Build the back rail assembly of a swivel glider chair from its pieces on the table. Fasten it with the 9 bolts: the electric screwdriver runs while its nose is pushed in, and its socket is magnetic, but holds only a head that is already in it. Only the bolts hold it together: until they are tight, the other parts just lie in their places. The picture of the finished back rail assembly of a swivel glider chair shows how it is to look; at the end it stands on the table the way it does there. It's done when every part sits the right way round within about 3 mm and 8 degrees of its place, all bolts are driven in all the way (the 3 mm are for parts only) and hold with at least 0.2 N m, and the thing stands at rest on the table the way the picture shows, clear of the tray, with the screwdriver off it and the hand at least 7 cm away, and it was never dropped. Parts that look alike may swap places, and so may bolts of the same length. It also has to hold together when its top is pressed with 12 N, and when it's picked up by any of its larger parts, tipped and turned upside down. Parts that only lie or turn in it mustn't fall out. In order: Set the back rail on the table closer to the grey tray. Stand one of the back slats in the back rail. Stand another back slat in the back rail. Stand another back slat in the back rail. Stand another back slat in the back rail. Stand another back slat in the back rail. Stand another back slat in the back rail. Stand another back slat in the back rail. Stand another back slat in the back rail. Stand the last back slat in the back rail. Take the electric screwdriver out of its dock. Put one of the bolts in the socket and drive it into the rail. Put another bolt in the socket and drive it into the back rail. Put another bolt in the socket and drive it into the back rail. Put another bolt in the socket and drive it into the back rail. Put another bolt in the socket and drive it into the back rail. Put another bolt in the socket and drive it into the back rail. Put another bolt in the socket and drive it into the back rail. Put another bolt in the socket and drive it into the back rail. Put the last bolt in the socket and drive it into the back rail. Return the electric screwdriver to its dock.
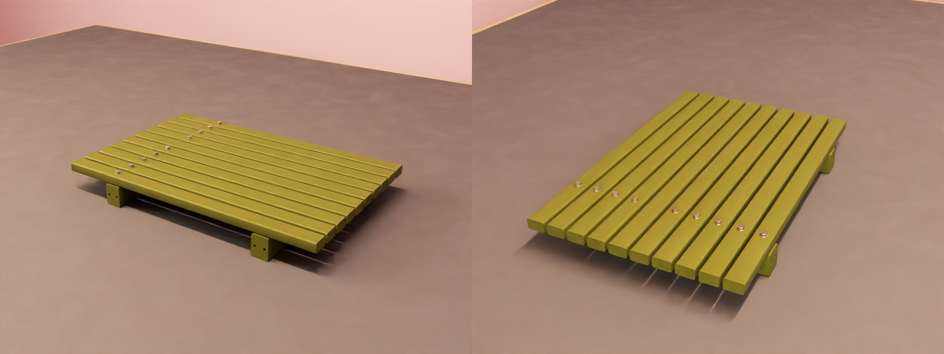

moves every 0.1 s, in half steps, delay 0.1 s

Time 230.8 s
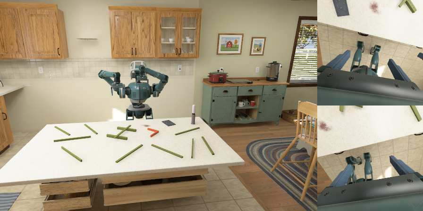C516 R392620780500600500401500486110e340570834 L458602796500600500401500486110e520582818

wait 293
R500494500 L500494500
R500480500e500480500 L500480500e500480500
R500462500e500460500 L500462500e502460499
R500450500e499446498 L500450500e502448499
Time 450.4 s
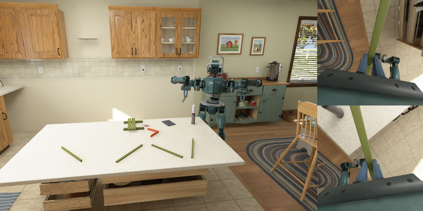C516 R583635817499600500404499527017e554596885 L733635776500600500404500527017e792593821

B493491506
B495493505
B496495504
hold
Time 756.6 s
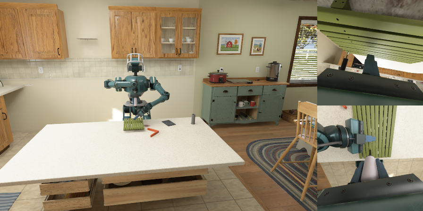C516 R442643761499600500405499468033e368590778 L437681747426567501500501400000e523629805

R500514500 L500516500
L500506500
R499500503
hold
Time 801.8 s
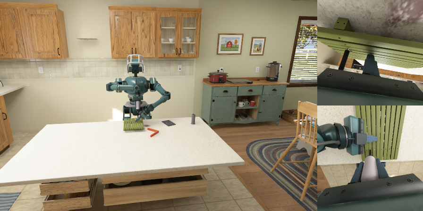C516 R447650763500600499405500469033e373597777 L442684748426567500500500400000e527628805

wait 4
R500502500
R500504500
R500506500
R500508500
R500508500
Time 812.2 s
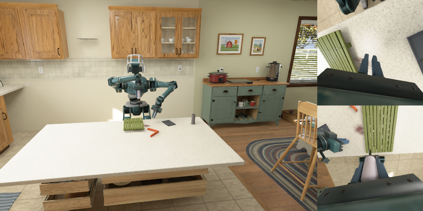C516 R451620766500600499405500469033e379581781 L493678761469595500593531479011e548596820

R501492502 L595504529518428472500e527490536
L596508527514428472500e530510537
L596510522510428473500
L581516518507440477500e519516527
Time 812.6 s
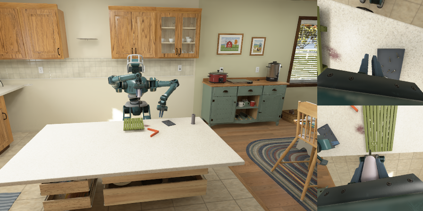C516 R451618767500600499405500469033e379580781 L514679766488599500594511532011e554596828

R500498500 L560524516504454480500
L536530512501472488500
L514528507
L503520501
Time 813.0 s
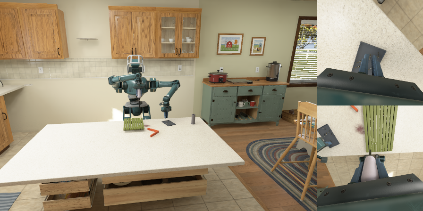C516 R451618767500600499405500469033e379580781 L525684769500600500581500559011e556599830

hold
hold
L498500501
hold
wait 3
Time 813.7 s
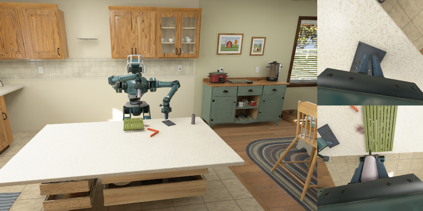C516 R451618767500600499405500469033e379580781 L525686769500600500581500558011e556599830

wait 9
L501506497
L505516491
L507524486
L505528487
L503526492
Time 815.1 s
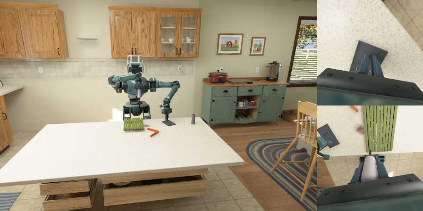C516 R451618767500600499405500469033e379580781 L526690767500600500581500558011e555602827

L503520497
L502512499
L500504500
hold
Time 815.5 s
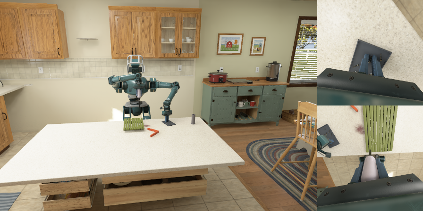C516 R451618767500600499405500469033e379580781 L526694766500600500581500558011e554603826

L498500501500500500489
hold
L500500500
hold
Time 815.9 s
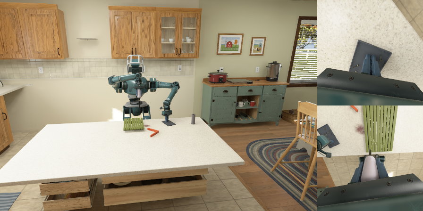C516 R451618767500600499405500469033e379580781 L526694767500600500581500558001e554603826

hold
hold
hold
hold
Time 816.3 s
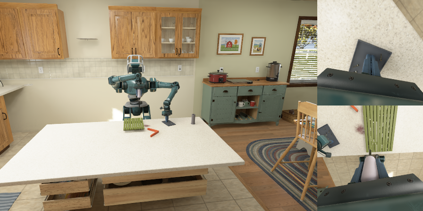C516 R451618767500600499405500469033e379580781 L526694766500600500581500558002e554603826

hold
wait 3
L500488500
L497472499
L484460499496510506500
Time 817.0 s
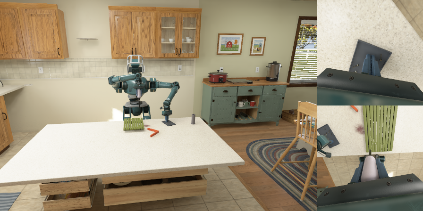C516 R451618767500600499405500469033e379580781 L526692766500600500581500558002e554602827

L465460501492524517500
L442466502484538527500
L423472500476550535500
L412476501469558538500
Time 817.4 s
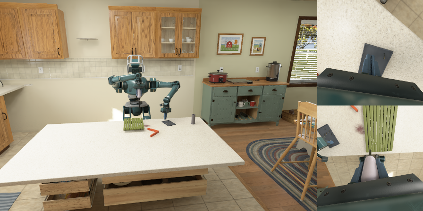C516 R451618767500600499405500469033e379580781 L517684766485599493590517540002e558602833

L413476502463558539500e519520531
L414476504458556537500
L416476503452554535500
L416478503449550532500
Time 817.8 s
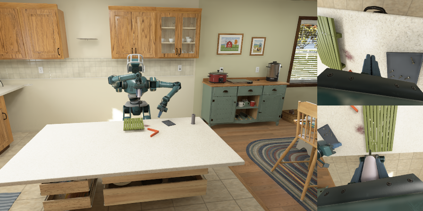C516 R451618767500600499405500469033e379579781 L499679767454586480589545492002e561607839

L416474503444548532500
L415472506441544529500
L415470506438540528500
L417468505435534525500
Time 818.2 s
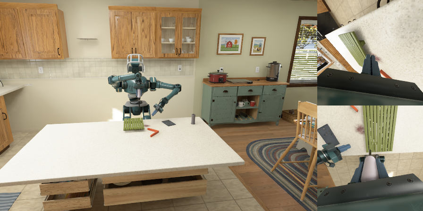C516 R451618767500600499405500469033e379579781 L481673768428563469567549444002e562616842

L418468503430530525500
L419468502429526524500
L423470500430520521500
L431474499440512519500
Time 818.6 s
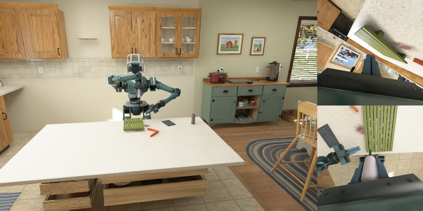C516 R451618767500600499405500469033e379579781 L463667768412531463545523413002e557634844

L441482496452506515500e463584501
L455492494471504509500
L469498490
L483500492
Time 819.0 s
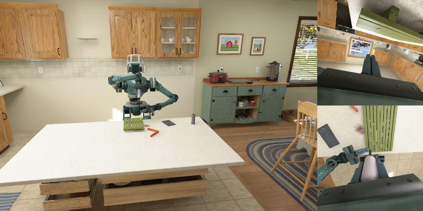C516 R451618766500600500405500469033e379580781 L452663767409512461539501408002e551646843

L493502499499500498500
hold
hold
hold
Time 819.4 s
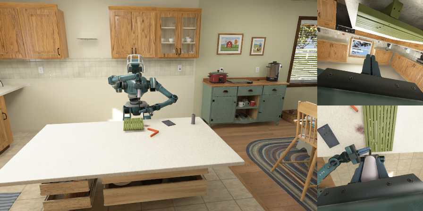C516 R451618767500600499405500469033e379580781 L450664767409512461539500408002e551646842

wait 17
R500508500
R499520503
R499528503
R498528501
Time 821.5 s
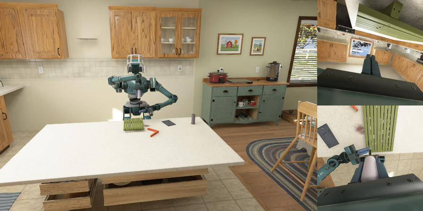C516 R451622767500600499405500469033e378582780 L450664767409512461539500408002e551646842

R500524500
R501518502
R501512502
R500510500 L500498500
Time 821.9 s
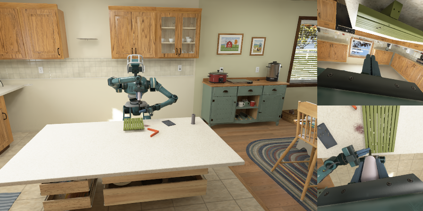C516 R451626767500600499405500469033e378584780 L451664767409513461539500408002e551646842

R500514500
R500516500
R500514500
hold
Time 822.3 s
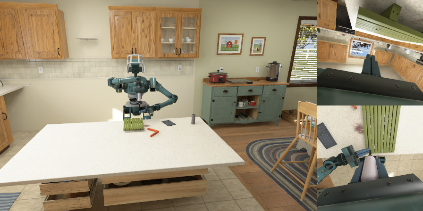C516 R451628767500600499405500469033e377585780 L451664766409513461539500408001e551646842

hold
hold
R500502500
R501494502
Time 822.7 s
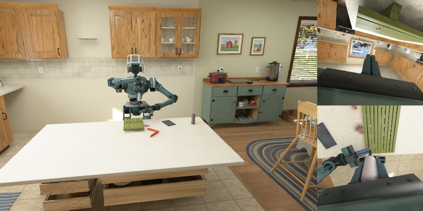C516 R451628767500600500405500469033e377585780 L450664766409513461539500408002e551646842

R501490502 L500496500499500503500
R499492503
hold
hold
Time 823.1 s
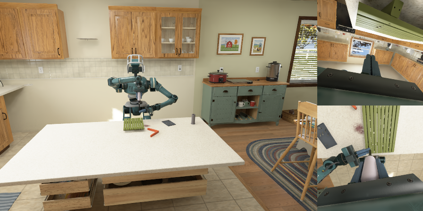C516 R451627767500600499405500469033e377584780 L450663766409512461539500408002e551646842

hold
R501496502
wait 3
L500504500500500500514
L500504500500500500511
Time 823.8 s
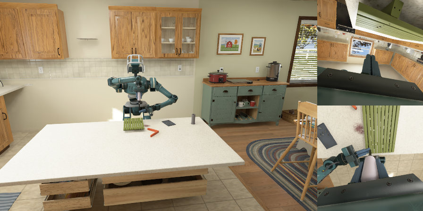C516 R451626767500600499405500469033e377584780 L450664766409511461539500408006e551647843

hold
hold
L505498502
L519496507
